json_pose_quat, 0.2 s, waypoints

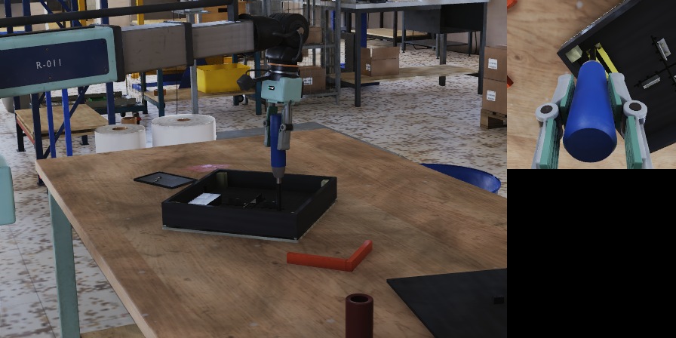R 716 163 206, -13 -3 -99, -25 97 0, 31. Base. Camera 16 -1396 583, 37 90 -25, 92 -39 -2
{"arm": {"position": [0.716, 0.163, 0.206], "rotation": [0.065, 0.126, -0.990, 0.009], "gripper": 0.031}, "base": [0.000, 0.000, 0.000]}

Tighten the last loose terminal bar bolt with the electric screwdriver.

{"arm": {"position": [0.713, 0.164, 0.206], "gripper": 0.022}}
